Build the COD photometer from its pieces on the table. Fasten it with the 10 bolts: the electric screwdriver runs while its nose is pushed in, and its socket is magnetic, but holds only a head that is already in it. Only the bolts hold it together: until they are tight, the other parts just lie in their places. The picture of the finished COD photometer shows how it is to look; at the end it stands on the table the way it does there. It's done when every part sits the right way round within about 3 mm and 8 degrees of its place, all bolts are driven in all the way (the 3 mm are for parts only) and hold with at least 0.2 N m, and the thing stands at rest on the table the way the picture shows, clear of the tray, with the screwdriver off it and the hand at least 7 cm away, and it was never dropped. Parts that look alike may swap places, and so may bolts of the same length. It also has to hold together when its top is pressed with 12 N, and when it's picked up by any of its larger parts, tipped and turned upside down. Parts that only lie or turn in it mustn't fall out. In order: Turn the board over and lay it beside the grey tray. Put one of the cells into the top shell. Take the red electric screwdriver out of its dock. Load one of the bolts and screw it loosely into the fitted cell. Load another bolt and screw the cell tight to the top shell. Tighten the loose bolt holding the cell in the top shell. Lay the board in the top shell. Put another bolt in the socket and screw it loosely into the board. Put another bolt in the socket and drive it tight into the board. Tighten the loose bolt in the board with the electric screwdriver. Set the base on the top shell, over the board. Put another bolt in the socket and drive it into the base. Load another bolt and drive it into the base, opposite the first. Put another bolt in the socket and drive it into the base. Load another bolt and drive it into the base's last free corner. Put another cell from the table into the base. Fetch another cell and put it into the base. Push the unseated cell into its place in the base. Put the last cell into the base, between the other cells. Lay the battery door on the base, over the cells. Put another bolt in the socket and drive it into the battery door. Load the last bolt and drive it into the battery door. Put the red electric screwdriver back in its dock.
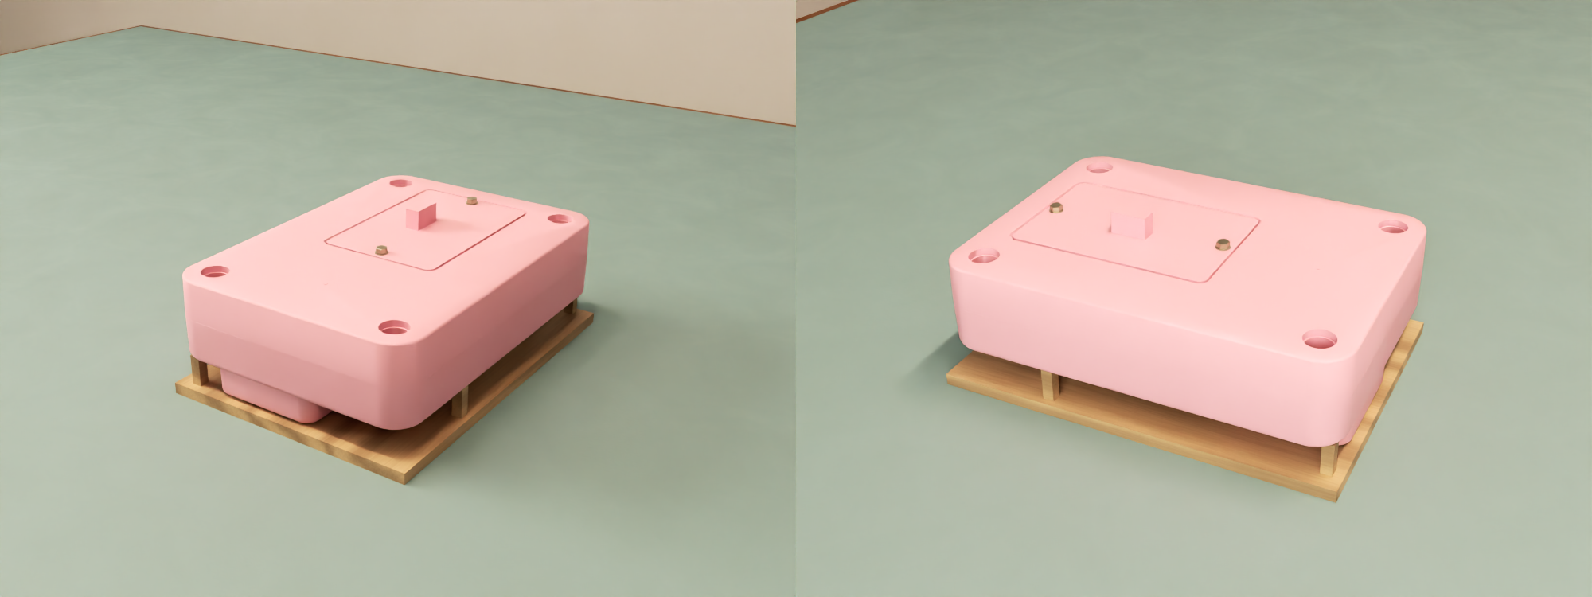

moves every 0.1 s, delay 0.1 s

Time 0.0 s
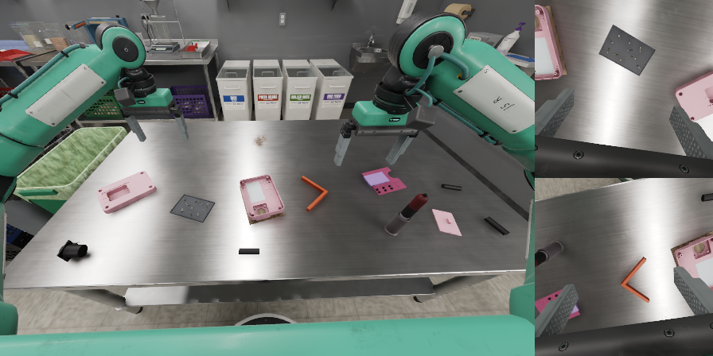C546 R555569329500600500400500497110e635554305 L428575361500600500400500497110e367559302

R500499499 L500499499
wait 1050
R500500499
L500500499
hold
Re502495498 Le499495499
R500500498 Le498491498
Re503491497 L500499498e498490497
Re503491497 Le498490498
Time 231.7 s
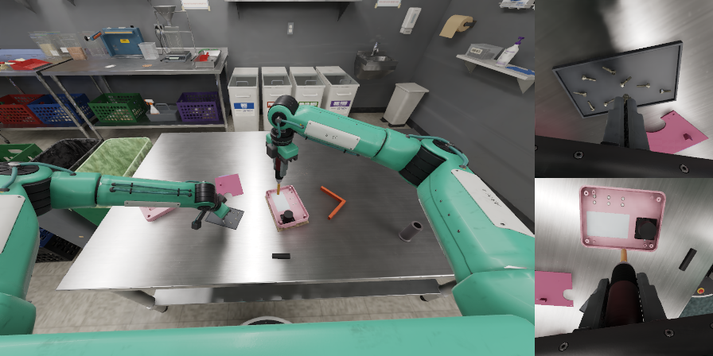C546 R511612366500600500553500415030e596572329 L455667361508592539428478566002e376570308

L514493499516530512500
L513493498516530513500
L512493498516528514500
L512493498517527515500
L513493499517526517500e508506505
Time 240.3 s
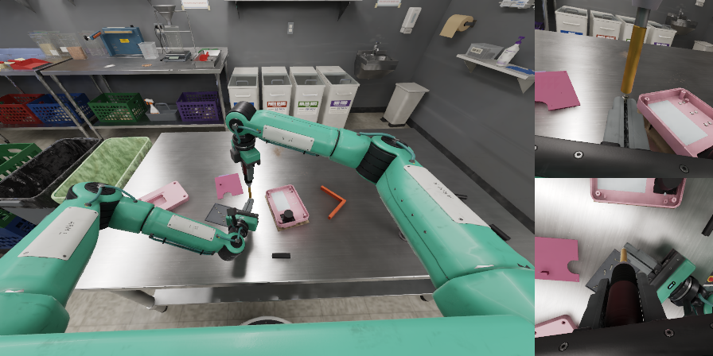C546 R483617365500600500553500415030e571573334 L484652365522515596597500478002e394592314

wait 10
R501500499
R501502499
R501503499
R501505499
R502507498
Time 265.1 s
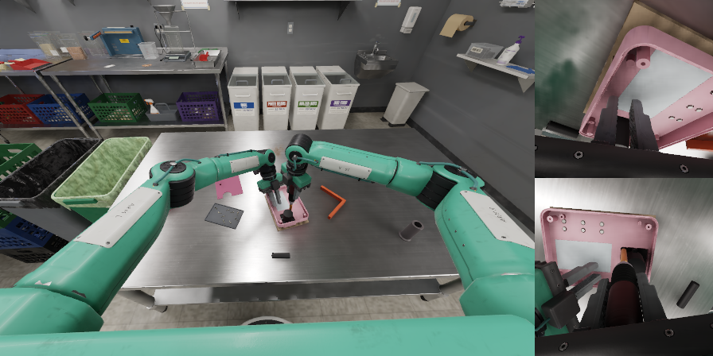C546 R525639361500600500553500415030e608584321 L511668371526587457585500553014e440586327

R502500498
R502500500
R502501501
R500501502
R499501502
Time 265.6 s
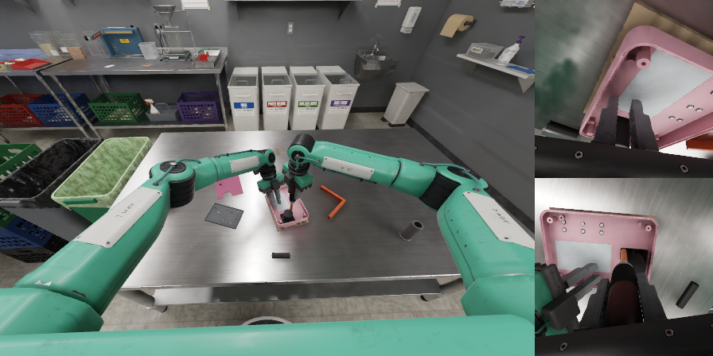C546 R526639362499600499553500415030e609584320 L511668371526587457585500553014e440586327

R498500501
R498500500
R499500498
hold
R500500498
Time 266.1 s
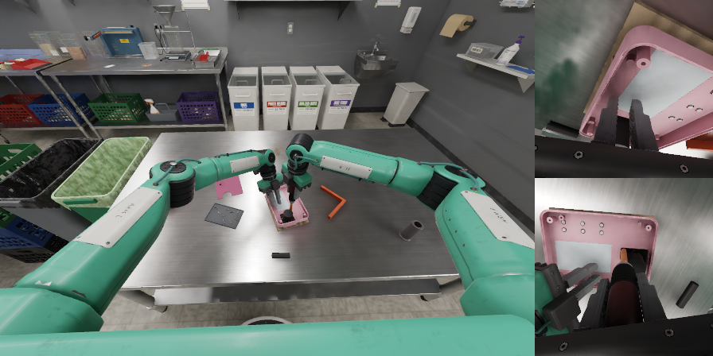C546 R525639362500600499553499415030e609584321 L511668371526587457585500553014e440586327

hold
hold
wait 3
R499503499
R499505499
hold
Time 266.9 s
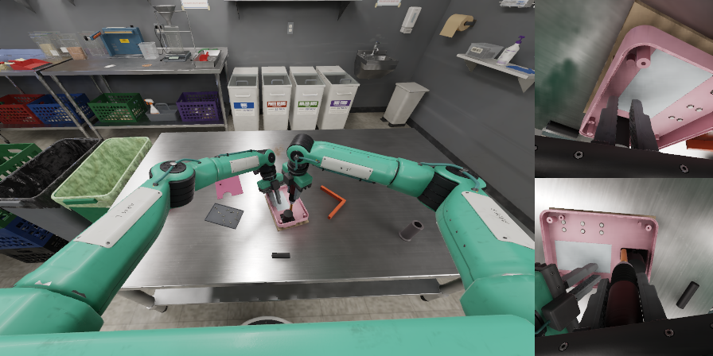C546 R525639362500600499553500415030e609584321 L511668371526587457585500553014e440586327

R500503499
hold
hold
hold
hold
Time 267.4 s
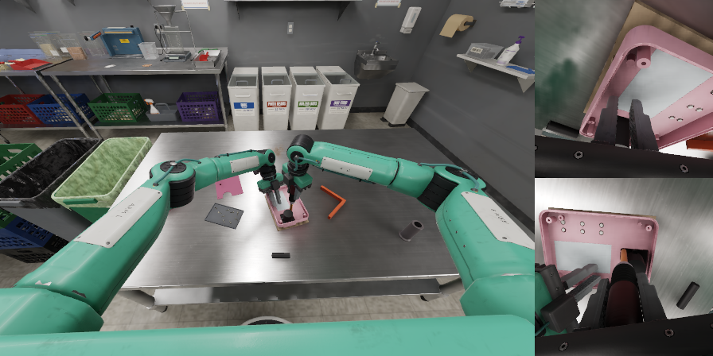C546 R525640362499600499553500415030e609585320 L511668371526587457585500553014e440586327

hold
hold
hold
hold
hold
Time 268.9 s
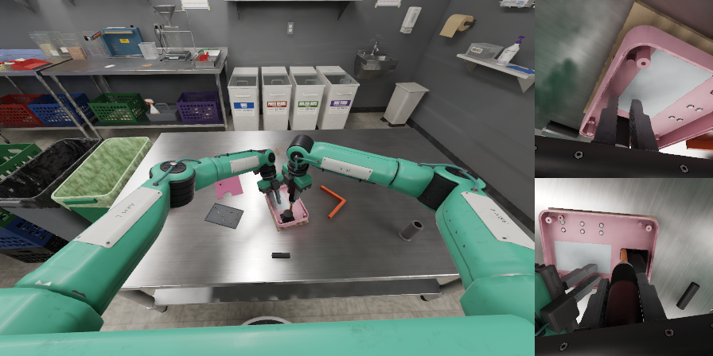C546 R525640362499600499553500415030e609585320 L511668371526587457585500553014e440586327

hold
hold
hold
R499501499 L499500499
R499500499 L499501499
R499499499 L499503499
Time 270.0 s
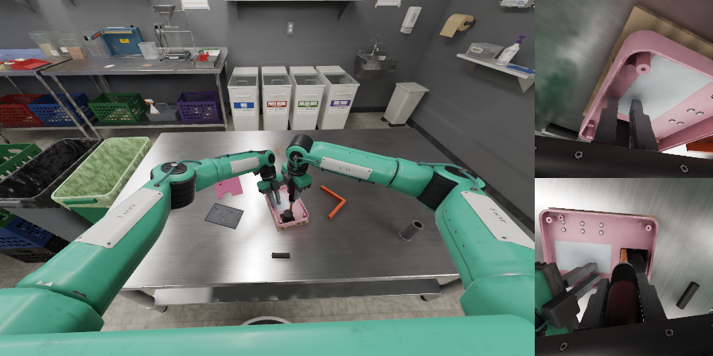C546 R525639361500600499553499415030e609584320 L511669371526587457585500553014e441587327

R499489499
R499488499
R499488500
hold
hold
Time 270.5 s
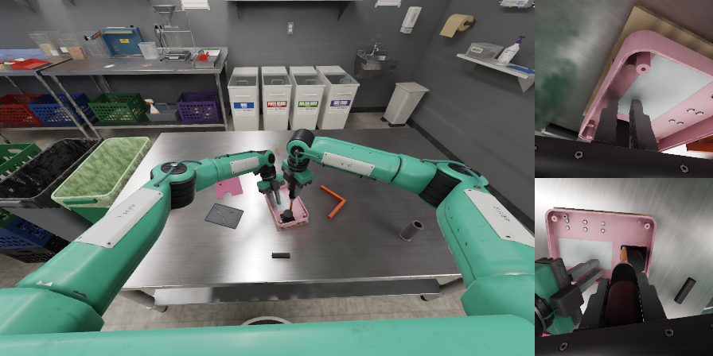C546 R525634362499600499553500415030e609582321 L511669371526587457585500553014e441587327

hold
hold
hold
hold
hold
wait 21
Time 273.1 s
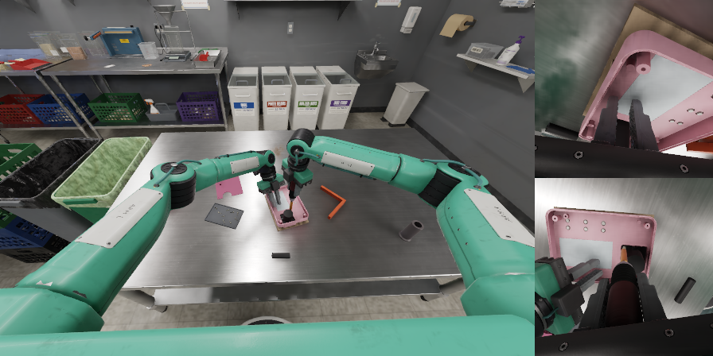C546 R525634362499600499553500415030e609582321 L511669371526587457585500553014e441587327

hold
hold
hold
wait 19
R499494499 L499496499
R500485499 L498486500
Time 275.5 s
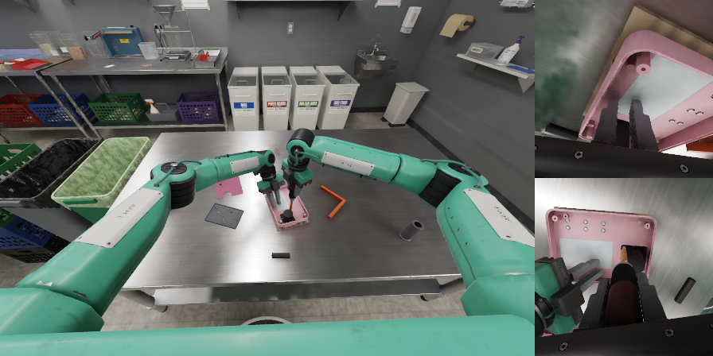C546 R525634362499600499553500415030e609582321 L511669371526587457585500553014e441587327

R500477498 L496474501e496485504
R501472498 L495468501501501500500
R501471498 L490472500503503500503
R500471498 L480486496507508500500
R499472498 L472497493510511500497
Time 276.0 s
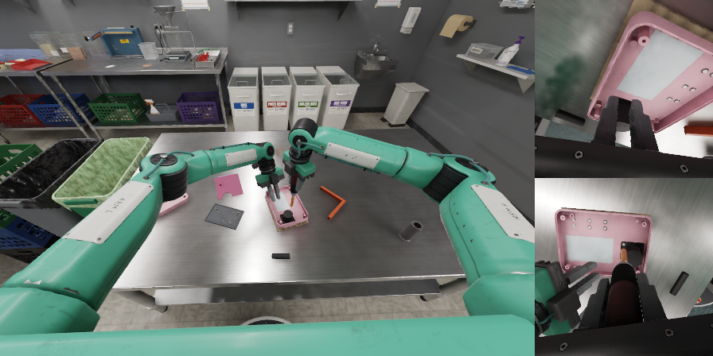C546 R526624361499600499553500415030e609577322 L508658371525588459587499550017e432579329

R498476499 L467504491512513500500e466488499
R499483499 L466507491512514500500
L467507491512514501500
L468509490512514502500
L469510490512515503500e475492495
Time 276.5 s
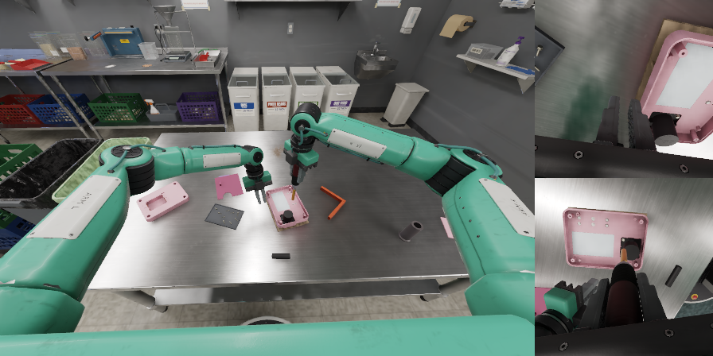C546 R526615361499600499553500415030e609574323 L492661367516595474596491527011e413573327

L469512491511515503497
L467514491511515503506
L467515491511515504500e479495494
R499498499e499498501 L468514491510514505500
L472511494508512504500
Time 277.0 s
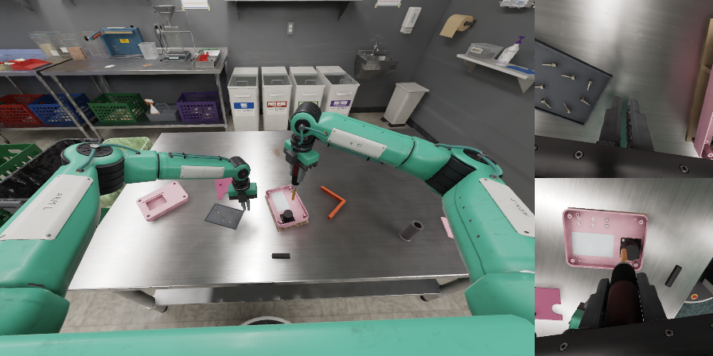C546 R526614361500600499553499415030e609573323 L475667363505600492600495498007e402568324

L479508496506510503500
L486506497504507503500
hold
L498499499
hold
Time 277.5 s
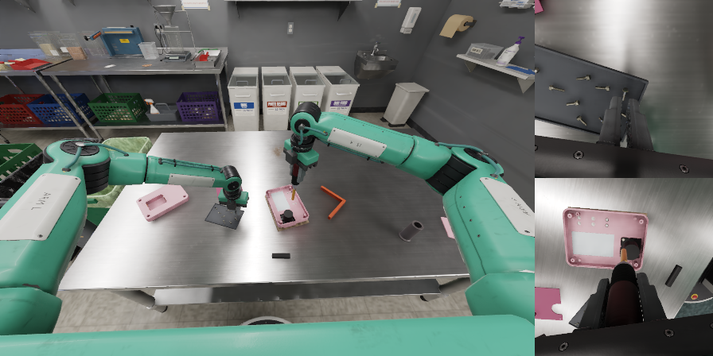C546 R526615361500600499553499415030e609573323 L467672362500600499599500485007e398568322

hold
L500499499
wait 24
L500501499
L500506499
L500510499
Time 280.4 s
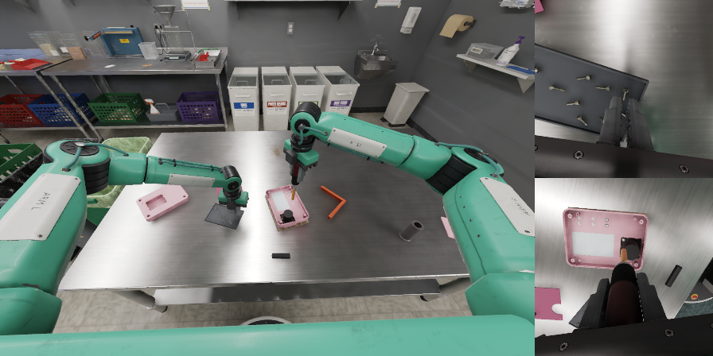C546 R526615361500600499553500415030e609573323 L467672362500600499599500485007e398569322

L500511499501501500500
L500509499
hold
L500501499
hold
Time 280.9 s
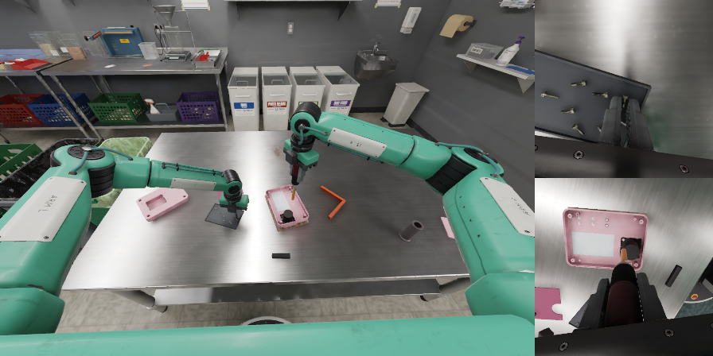C546 R526615362500600499553500415030e609573323 L467676362500600500599500484007e399571323

L500501499500500500493
hold
hold
hold
hold
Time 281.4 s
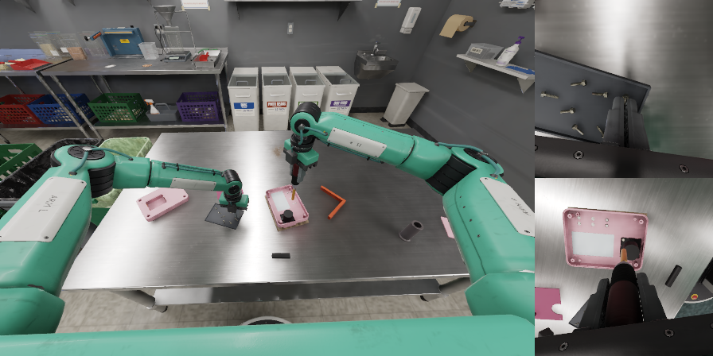C546 R526615362499600499553500415030e609573323 L467676362500600500599500484002e399571323

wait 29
L499497499
L500488499501500499500
L503480500507500498500
L506480499517500497500
L509484498526501495500
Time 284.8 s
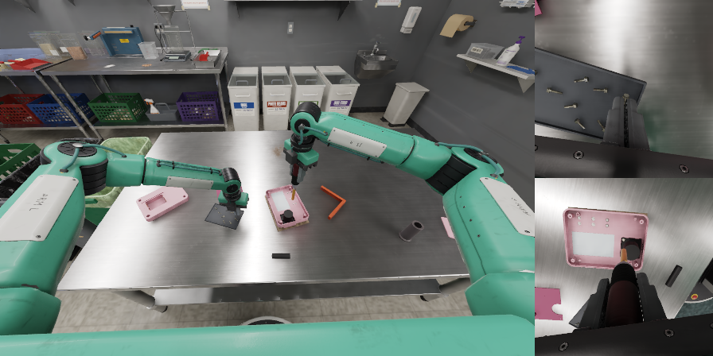C546 R526615361499600499553499415030e609573323 L468670362502599511599500484002e395567321

L512486499531502493500
R494498500 L513487499533502492500
R481496502 L514485499534502492500
R466494503 L514483498534502493500
R454493502 L513481497535501493500
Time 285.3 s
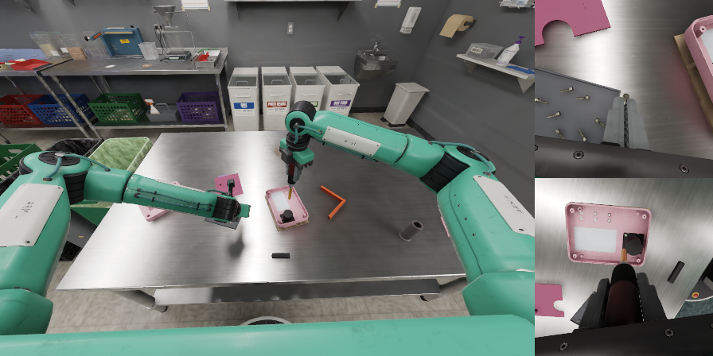C546 R518614363499600499553499415030e603572326 L475663362514576563598498480002e387575316

R448493501 L513480496535501493500
R447491502 L513480495535501493500
R448490503 L513481496534501494500
R449490502 L512483500531500495500e513530497
R457494501 L509487506523500496500
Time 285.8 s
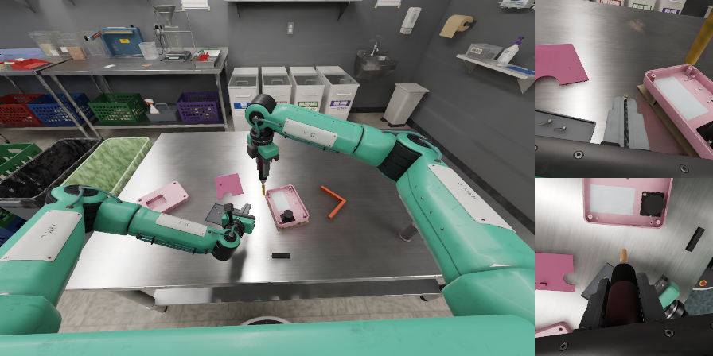C546 R491610364500600499553499415030e578570334 L482653361522526594597499477002e389594311

R471502500 L507494513512500498500
R486507500 L503499514
L502500508
hold
hold
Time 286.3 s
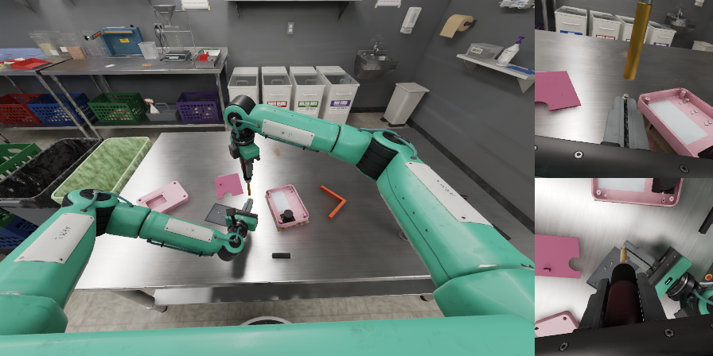C546 R483612365500600499553499415030e570570334 L483652365522515596597500477002e391596312

hold
hold
hold
hold
hold
hold
hold
hold
L501499499
R500498499
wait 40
R501499499
R502504498
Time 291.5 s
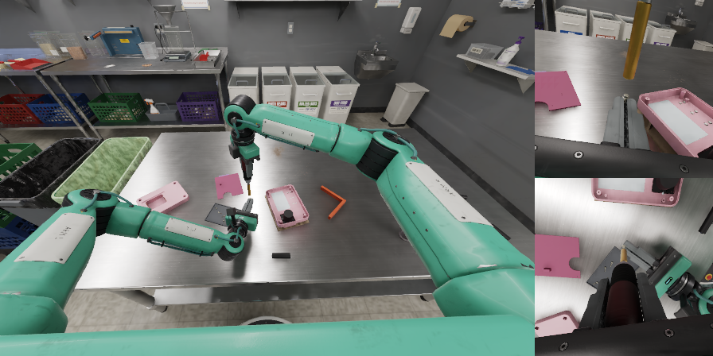C546 R483612365500600499553499415030e570570334 L484652365522515596597500477002e392596312

R502509498
R502511499
R501510500
R501505499
hold
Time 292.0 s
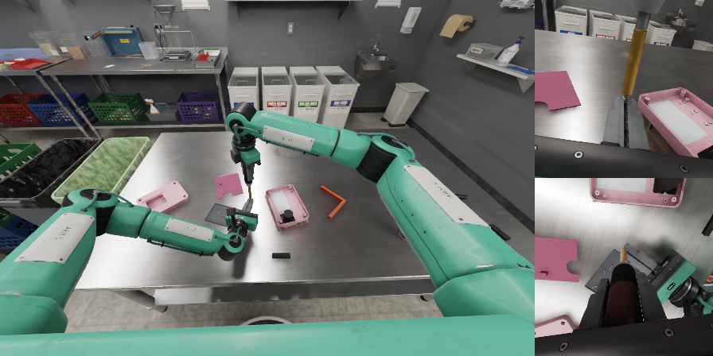C546 R483617365500600499553499415030e571573334 L484652365522516596597500477002e392596312

hold
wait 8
R501500499
R501501499
R501503499
R501504499 L501498499501500500500
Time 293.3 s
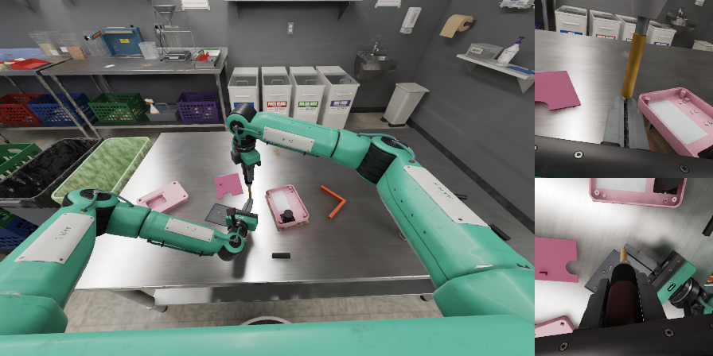C546 R483617365500600499553499415030e571573334 L484652365522516596597500477002e392596312

R501507499
R501508498
R501508498
hold
R501501498
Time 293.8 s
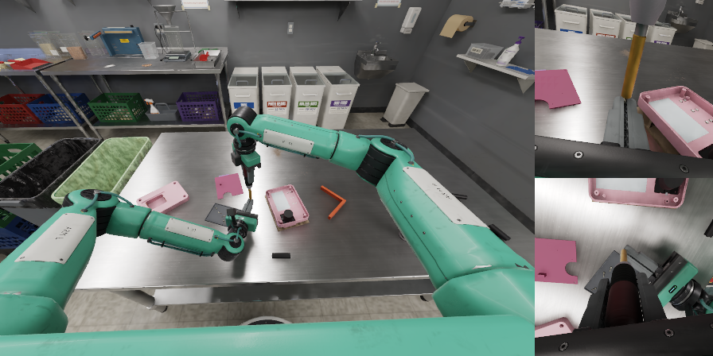C546 R484620365500600500553500415030e571574334 L484652365522516596597500477001e392596312

R500497498
R500496498
hold
R501500498 L500498499
hold
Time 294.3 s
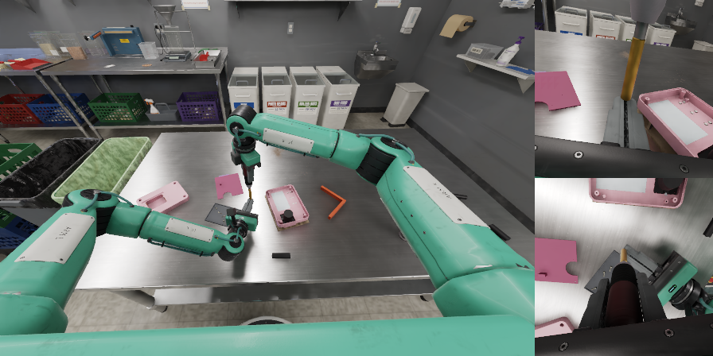C546 R483618365500600500553500415030e571573334 L484652365522515596597500477002e392596312

hold
R501500498500500500500
hold
hold
hold
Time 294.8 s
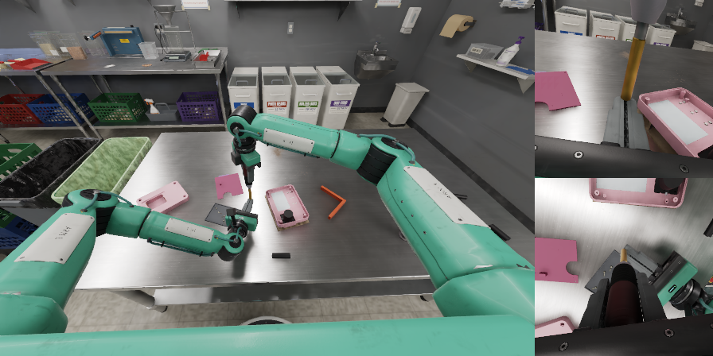C546 R484618364499600500553500415030e571573334 L484652365522515596597500477002e392596312

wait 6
L501498499500500500515
L501498499500500500512
L500499499
R500498499 L500500499
hold
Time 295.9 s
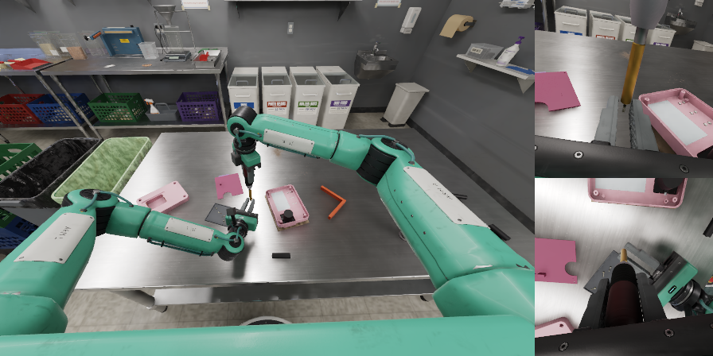C546 R484619364500600499553500415030e571574334 L483651365523515596597500477014e391596312

hold
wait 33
R501497499
R502488499
R505479498
R517480491
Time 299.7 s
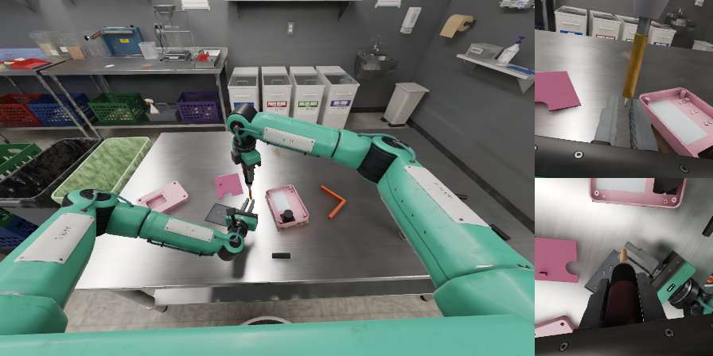C546 R484615364500600500553500415030e572571334 L484652365523515596597500477014e392596312

R531488484 L500499500500500499500
R542495480 L497500508497499493500
R547501479 L493500518493498485500
R546511479 L489501528488497477500e486495494
R542521479 L486502532483496473500
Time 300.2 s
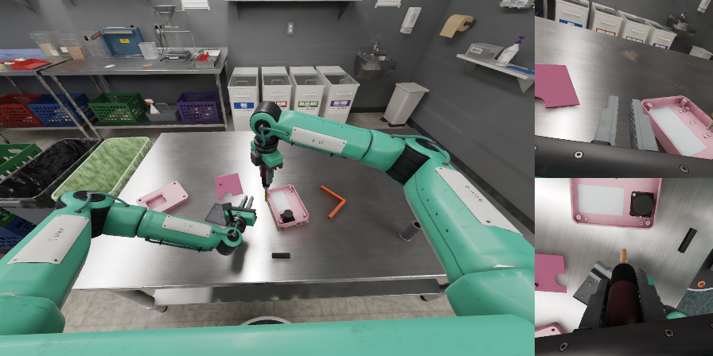C546 R504614355499600500553501415030e593573330 L480652373523520595596479481014e388595310

R538528480 L490502530478496472500
R533528483 L496502524475496474500
R523527488 L504503518471497479500e498479507
R513527494 L510505513468498483500
R505524498 L515505505467499487500e514461521
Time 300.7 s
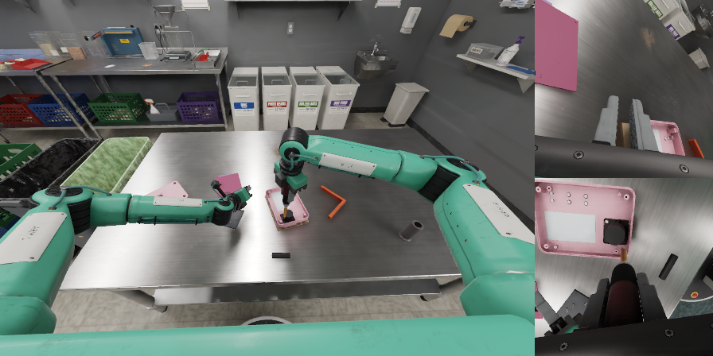C546 R518629349499600500553500415030e607581322 L480655385532551580578438509014e384586311

R501521499 L517505498466500491500e523448527
R500512499 L517502494470500495500
L515501492475501498500e534447525
L513501491477501500500e536452521
L513500492478501501500e535464516
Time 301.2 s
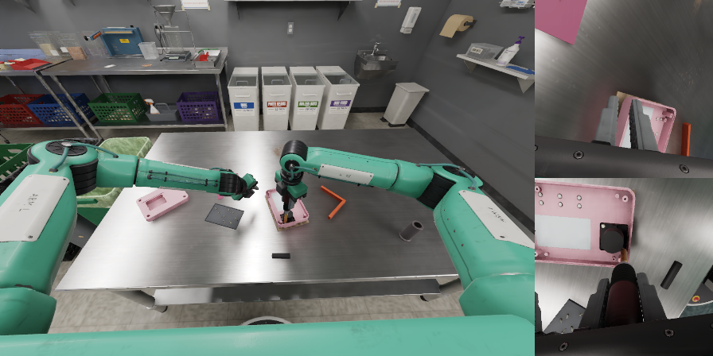C546 R519636348500600499553500415030e608584321 L488657383538580546572443540014e397562322

Re499500501 L516501490479502501500e528485511
L517503488479503502500e520508507
Re500505502 L518504486478503502500e514527505
L524500481473504503500
L530502473468507505500
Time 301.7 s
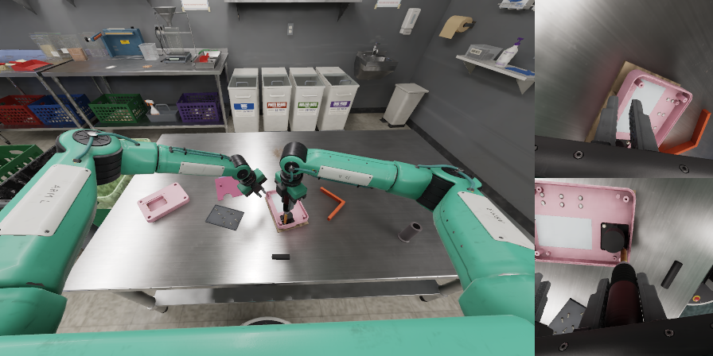C546 R519636348500600499553500415030e608584321 L498659377536593508576466555014e409565327

L535496472466509505500
L535499470467509505500
L528508476475507504500
L518519483485505503500
L507525489493502502500e526521497
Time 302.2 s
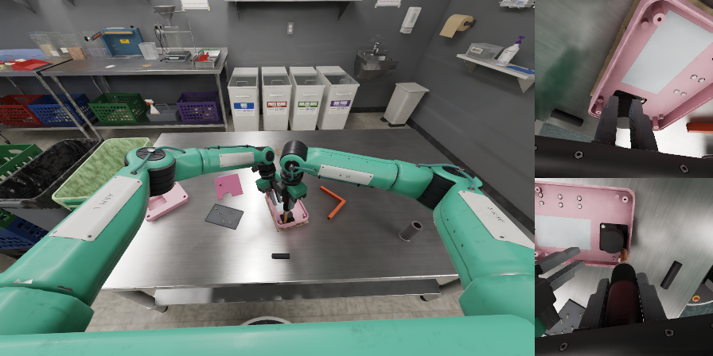C546 R519636348499600499553500415030e607584321 L512662365526587459585499553014e433580329

L502523493
L499514497
hold
hold
hold
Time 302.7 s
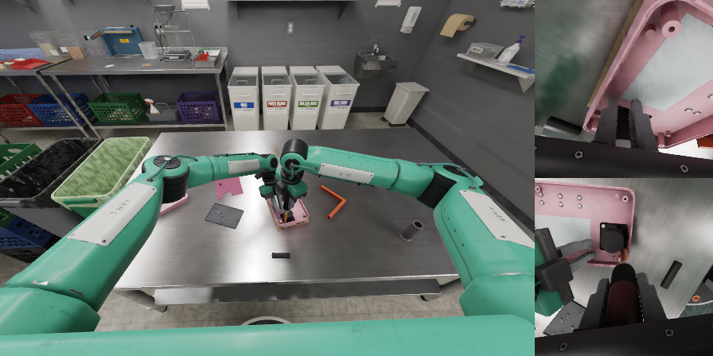C546 R519635348499600499553500415030e607584321 L513668364526587457585501553014e437583328

hold
hold
hold
hold
hold
hold
hold
hold
hold
hold
hold
L499499499
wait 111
R499500499
R498503499
R498503499
hold
hold
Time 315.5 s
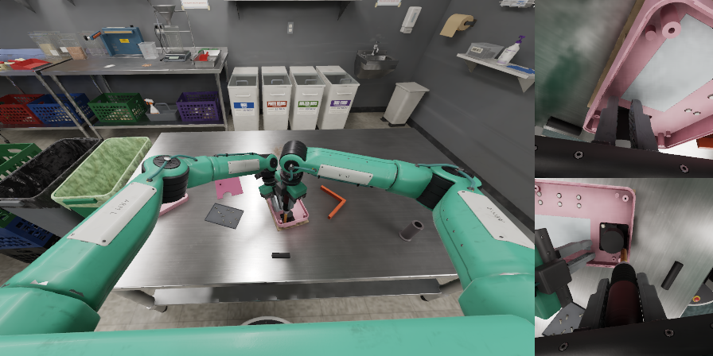C546 R518636348499600499553500415030e607584321 L513668364526587457585501553014e437583328

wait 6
R499499499
R499500499
R500501499
R500501499
R500501499
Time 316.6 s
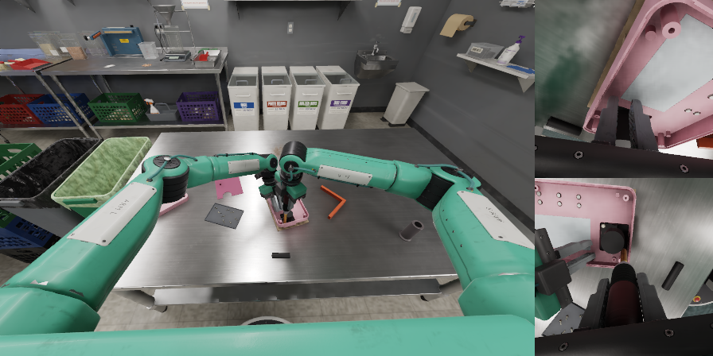C546 R518637348499600500553500415030e607585321 L513668364526587457585501553014e437583328

R500501499
R500501499
R499501498
R499501498
R499502499
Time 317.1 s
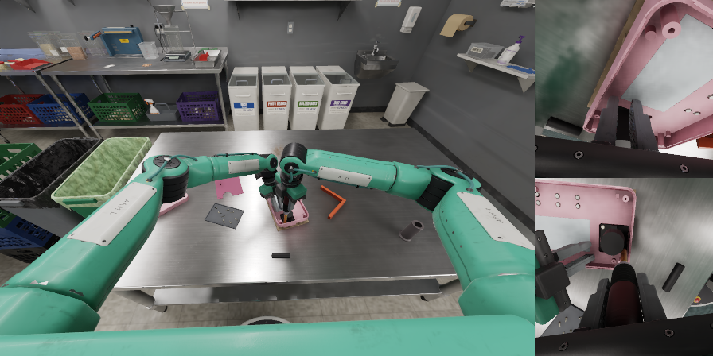C546 R518638348499600500553500415030e607585321 L513668364526587457585501553014e437583328

R499501500
R499501501
R498501501
R497500499
R497501497
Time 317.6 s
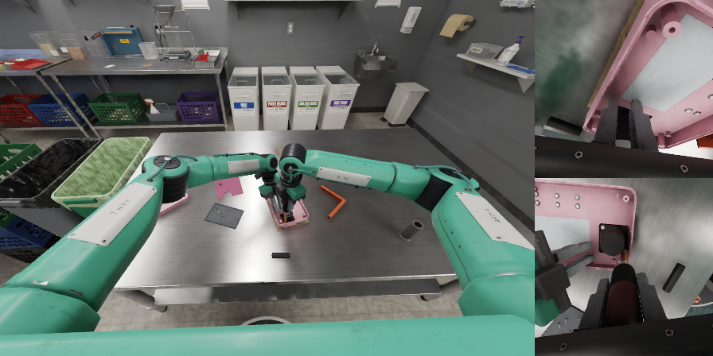C546 R518639349500600499553499415030e606586321 L513668364526587457585501553014e437583328

R498501496
R500501496
R502501496
R502501497
R503501499
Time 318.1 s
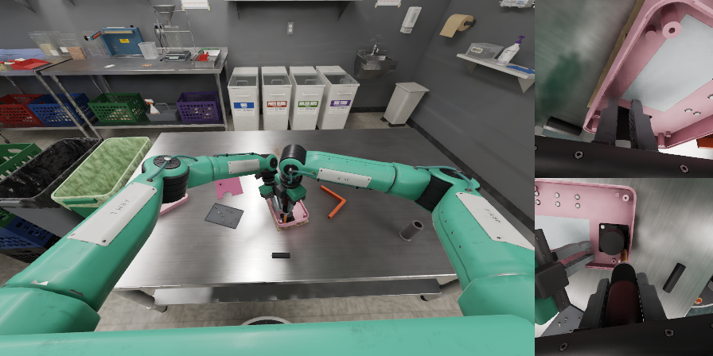C546 R519639348499600501553501415030e608586320 L513668364526587457585501553014e437583328

R502501500
R501501501
R500501501
R498501501
R497501500
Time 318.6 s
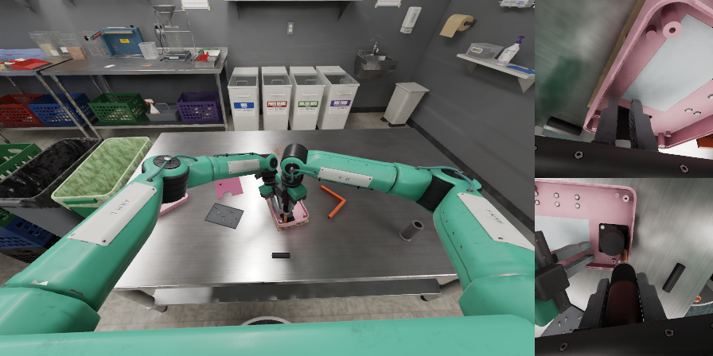C546 R519639349499600499553500415030e607586321 L513668364526587457585501553014e437583328

R498501498
R499501497
hold
hold
hold
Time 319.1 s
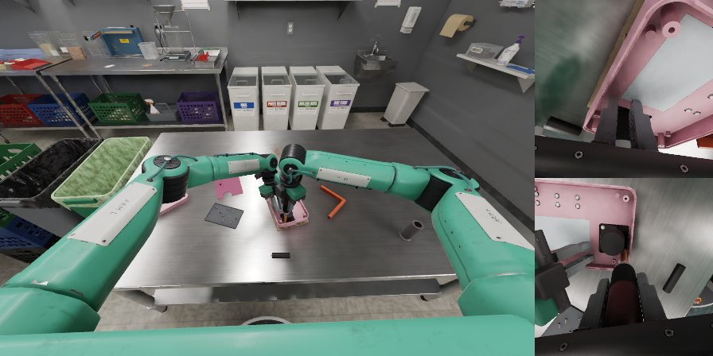C546 R518639349500600500553500415030e607586321 L513668364526587457585501553014e437583328

hold
hold
hold
R499502498
R499504498
